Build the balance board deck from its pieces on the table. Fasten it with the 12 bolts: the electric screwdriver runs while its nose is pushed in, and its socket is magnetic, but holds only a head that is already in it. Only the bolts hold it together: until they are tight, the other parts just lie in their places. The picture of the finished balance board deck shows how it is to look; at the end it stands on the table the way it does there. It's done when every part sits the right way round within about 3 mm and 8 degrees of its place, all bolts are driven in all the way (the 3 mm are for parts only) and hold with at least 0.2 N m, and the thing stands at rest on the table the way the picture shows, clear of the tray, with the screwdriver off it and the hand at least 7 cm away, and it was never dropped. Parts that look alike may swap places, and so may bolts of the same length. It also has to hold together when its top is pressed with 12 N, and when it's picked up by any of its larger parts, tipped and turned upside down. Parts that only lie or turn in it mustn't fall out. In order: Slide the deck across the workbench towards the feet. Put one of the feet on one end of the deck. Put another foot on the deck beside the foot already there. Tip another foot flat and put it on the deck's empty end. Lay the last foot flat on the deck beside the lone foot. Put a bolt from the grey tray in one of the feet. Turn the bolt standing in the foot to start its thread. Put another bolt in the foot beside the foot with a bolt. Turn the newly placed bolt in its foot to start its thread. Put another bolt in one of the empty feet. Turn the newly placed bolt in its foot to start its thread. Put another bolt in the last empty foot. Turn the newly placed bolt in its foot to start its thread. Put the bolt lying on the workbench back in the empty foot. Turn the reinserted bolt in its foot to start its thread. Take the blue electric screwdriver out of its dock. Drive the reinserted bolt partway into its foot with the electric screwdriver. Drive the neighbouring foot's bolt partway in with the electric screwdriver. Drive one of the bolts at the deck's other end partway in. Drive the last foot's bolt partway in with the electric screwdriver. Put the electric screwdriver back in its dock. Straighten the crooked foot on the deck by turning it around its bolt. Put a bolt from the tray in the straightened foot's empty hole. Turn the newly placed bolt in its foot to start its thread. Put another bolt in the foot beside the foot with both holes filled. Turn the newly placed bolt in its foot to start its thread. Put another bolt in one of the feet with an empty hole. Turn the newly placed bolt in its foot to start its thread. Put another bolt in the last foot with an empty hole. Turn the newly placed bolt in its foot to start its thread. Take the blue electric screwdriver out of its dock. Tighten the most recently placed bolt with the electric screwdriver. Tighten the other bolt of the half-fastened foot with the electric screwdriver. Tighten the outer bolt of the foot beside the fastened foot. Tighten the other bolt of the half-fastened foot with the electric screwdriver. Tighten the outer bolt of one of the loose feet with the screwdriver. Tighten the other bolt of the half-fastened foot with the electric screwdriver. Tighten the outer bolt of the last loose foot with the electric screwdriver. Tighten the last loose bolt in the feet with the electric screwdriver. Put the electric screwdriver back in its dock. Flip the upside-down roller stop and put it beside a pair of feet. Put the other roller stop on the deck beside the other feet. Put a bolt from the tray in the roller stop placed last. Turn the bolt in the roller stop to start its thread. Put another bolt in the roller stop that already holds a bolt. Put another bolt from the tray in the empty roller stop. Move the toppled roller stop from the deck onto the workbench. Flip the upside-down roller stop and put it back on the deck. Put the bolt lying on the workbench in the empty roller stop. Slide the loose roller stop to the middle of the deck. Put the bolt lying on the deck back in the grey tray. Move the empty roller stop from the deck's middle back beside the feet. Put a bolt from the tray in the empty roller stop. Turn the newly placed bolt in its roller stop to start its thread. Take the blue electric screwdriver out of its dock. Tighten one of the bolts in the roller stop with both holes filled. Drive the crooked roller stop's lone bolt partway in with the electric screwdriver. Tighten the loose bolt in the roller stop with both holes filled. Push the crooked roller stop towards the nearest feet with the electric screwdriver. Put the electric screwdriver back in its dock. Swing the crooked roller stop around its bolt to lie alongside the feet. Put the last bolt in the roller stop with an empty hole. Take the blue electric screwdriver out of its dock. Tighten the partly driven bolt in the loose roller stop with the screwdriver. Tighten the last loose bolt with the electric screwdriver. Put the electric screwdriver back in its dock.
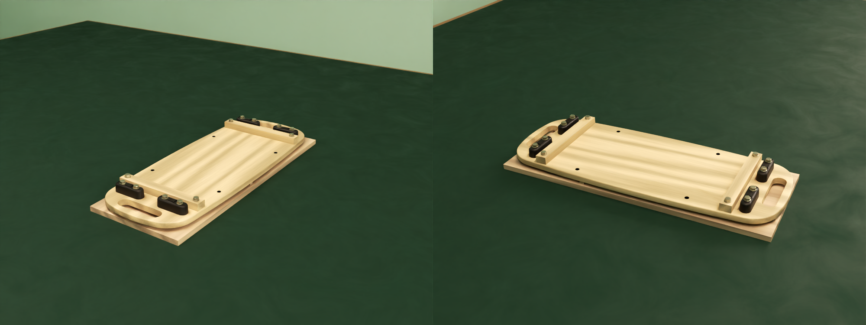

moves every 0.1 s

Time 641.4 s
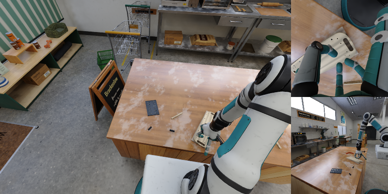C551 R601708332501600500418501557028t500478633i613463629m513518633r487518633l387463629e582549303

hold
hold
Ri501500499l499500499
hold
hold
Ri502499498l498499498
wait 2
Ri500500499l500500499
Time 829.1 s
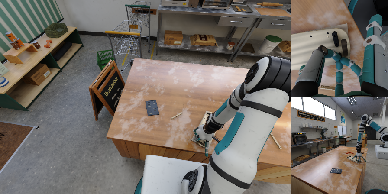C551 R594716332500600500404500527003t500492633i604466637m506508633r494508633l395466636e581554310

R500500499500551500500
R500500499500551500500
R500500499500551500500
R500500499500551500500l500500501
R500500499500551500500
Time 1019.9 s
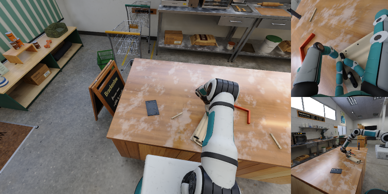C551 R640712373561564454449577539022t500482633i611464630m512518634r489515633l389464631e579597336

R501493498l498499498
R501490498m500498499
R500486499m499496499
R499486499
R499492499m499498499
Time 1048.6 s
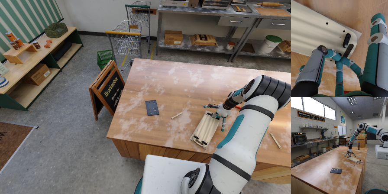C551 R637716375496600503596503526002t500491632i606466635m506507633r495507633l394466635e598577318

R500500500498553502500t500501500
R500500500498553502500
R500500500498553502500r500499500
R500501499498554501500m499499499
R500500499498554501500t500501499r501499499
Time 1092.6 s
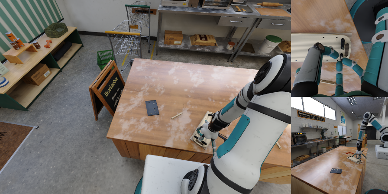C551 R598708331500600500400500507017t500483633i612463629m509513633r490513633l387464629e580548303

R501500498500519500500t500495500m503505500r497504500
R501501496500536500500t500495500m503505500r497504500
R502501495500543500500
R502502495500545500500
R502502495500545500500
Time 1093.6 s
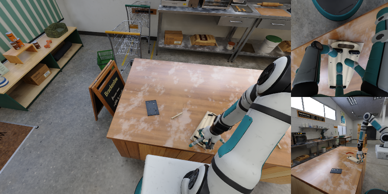C551 R600710327500600500504500600028t500478633i612463629m513518633r487517633l387464629e583549303

R502501495500545500500
R502502495500543500500
R502505496500537500500
R502508497500528500500
R501511499500515500500
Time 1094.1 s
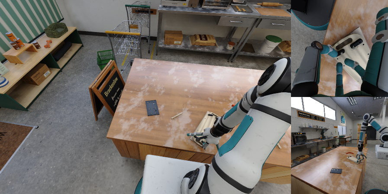C551 R601713325500600500565500576028t500478633i612463629m513518633r487517633l387464629e585551304

R500513500500505500500
R500509499
hold
hold
hold
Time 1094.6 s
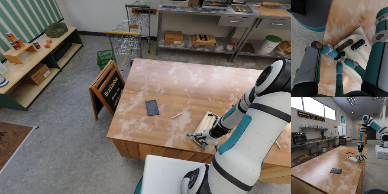C551 R601716325500600500566500575028t500478633i612463629m513518633r487517633l387464629e587554306

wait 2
R499501500
R499503500
R500504499
R500504499
hold
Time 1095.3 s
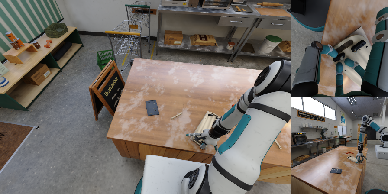C551 R601718325500600500566500575028t500478633i612463629m513518633r487517633l387464629e588556307

hold
Rt500501500m500499500r501499500
Rt500505500m498496500r503496500
Rm497496500
Rt500505500m497496500r503496500
Rt500505500m497496500r503496500
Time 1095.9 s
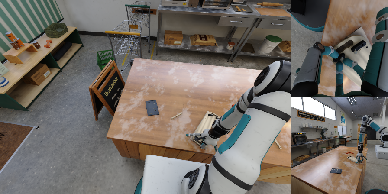C551 R601718325500600500566500575019t500483633i612463629m510514633r490514633l387464629e588556307

Rt500505500m497496500r503496500
Rt500505500m497496500r503496500
Rt500502500r502498500
Rt500501498i499501502m499498498r501498498l502501502
Rt500503498i497501503m499497498r502497498l505501505
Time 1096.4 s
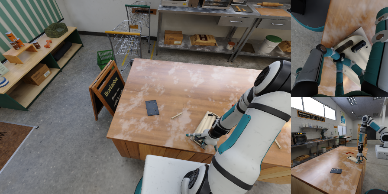C551 R601718325500600500566500575009t500487633i613463629m507511633r493510633l387464629e588556307

Ri495502504m499498498l506502505
Ri494502505l506502505
Ri494502505m499498499
Ri496501503l504501503
Ri496501503
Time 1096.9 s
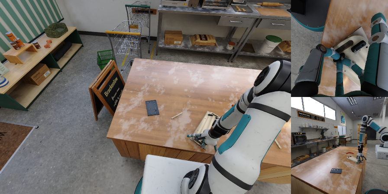C551 R601718325500600500566500575009t500487633i605466635m507510633r493510633l394466635e588556307

Rl503501502
hold
hold
hold
R501500499r501497498
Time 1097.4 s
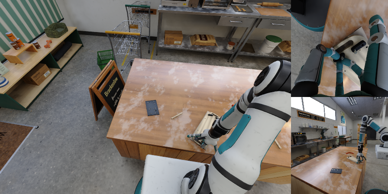C551 R601718325500600500566500575009t500487633i603466637m507510633r493510633l398467637e588556307

Rm500498499
R501500499m499498498r501498498
R502500499501499499500
Rm499498499
R501500499
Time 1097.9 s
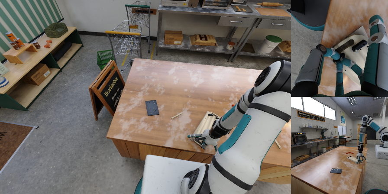C551 R601718325501600500565499576008t500488633i603466637m507510632r493510633l398467637e588556307

R501500499
hold
hold
hold
hold
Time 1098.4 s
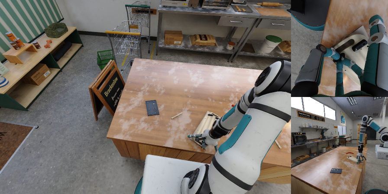C551 R602718325501600500565499576008t500488633i603466637m507510633r493510633l398467637e588556307

Rr501498499
Rt500501500m500499500r500499500
Rt500499500m500501500r500501500
hold
Rt500499500m501501500r499501500
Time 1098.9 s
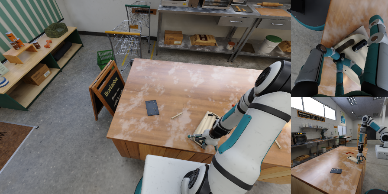C551 R602718325501600500565499576009t500487633i603466637m507511633r493511633l398467637e588556307

Rt500497500i502499498m502502500r498502500l498499498
Rt500494500i506498496m504505500r496504500l494498495
Rt500492500i508498494m506507500r495507500l492497494
Ri507498495
Rr497504500l495498496
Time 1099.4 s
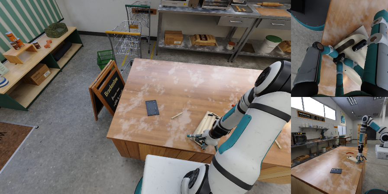C551 R602718325501600500565499576024t500479633i610464632m512517632r489516633l390464632e588556307

Ri503499497m501501500
hold
Rl499500499
R500494499
R499487500
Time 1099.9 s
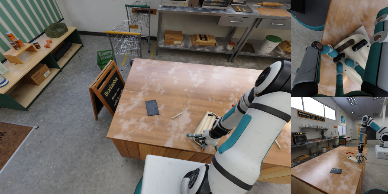C551 R602717325501600500565499576028t500478633i613463629m513518633r487518633l388463630e588555307

R498482500500500501500
R498481501499499501500t500502500r501499500
R498484502499487500500t500505500m497496500r503496500
R497489503500472500500
R497494502500462500500m497496500r502496500
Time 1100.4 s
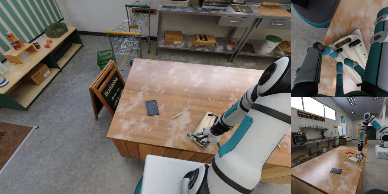C551 R600709327500600500549500587021t500482633i613463629m511516633r489515633l388463629e583549302

R498498502500458500500t500504497i498501501m498497498r502497498l501500501
R499499502500456500500t500500499i499500500m499499500r501499500l499500500
R498500502500455500500i501500500
R498500501500455500500t500499501
R498499501500455500500i501500500
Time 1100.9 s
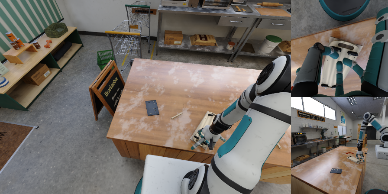C551 R599709328500600500469500595017t500483632i613463629m510514633r491513633l388464630e582549303

R499499501500455500500
R499499501500456500500
R498500501500456500500
R498499501500456500500
R498498502500462500500
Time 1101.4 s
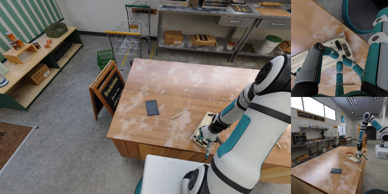C551 R598709329501600500412501548017t500484632i613464629m510514633r491514633l388464630e582549303

R497497504500470500500
R496498503500480500500
R497498502500488500500
R499499500500494500500
hold
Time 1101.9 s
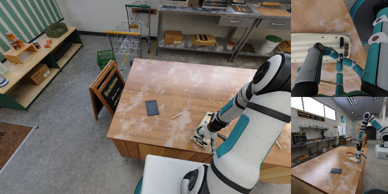C551 R597708331501600500400501507017t500484632i613464629m510514633r491513633l388464630e580548304

hold
R500499499
hold
hold
hold
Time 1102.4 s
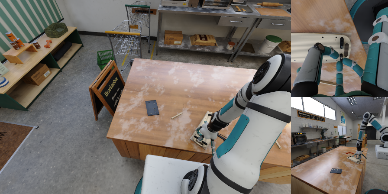C551 R597708331501600500400501507017t500484632i613464629m510514633r491513633l388464630e580548304

hold
hold
hold
hold
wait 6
R502501497501512501500
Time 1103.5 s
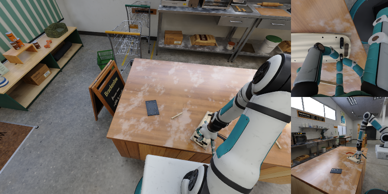C551 R597708331501600500400501509017t500484632i613464629m510514633r491514633l388464630e580548304

R504505493502532502500
R505508489502544503500
R505508488501546504500
R504508491501536503500
R502509495500521501500
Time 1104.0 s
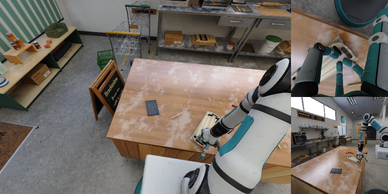C551 R599712327496600503428495569017t500484632i613464629m510514633r491513633l388464630e586551303

R501507498500509500500
hold
hold
hold
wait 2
R499500499
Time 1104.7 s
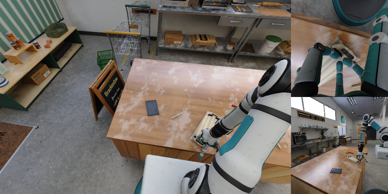C551 R600714326497600504433495574017t500484632i613464629m510514633r491513633l388464630e587552304

R499502499
R500504499
R500504499
hold
R500501499
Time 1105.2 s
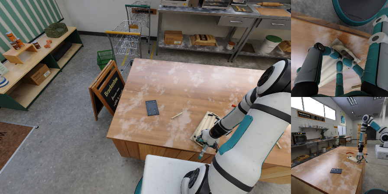C551 R599716326497600503433495574017t500484632i613464629m510514633r491513633l388464630e588554305

R500500499r500499500
Rt500504500m498497500r502496500
Rt500505500m497496500r503495500
Rm497496500
Rt500505500m497496500r504495499
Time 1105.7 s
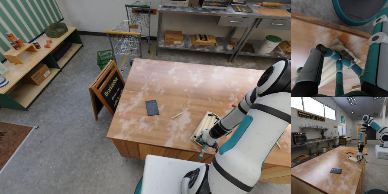C551 R599716326497600504433495574008t500488632i613464629m507510633r493509633l388464630e588554305

Rt500505500m497496499r504496499
Rt500505500m497496499r504495500
Rt500500499m499499499r501499499
Rt500501498i499500501m499499498r502499498l501500500
Ri498501502r502499497l502500501
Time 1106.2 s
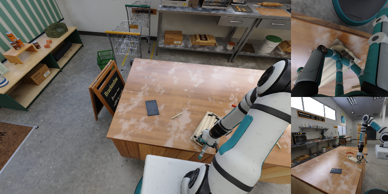C551 R599716326497600504433495574003t500490633i612464630m506508633r494507633l390464632e588554305

Ri497501503m499499499r501499498l502500501
hold
Ri498500502l498499498
hold
Ri499500501
